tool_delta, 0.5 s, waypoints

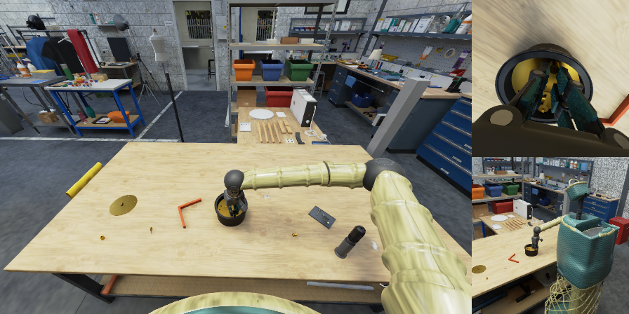R -13 701 486, -4 99 13, -95 0 -31, 14. Base. Camera 796, 0 61 79, 100 0 0

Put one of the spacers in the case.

R503501513500500500495
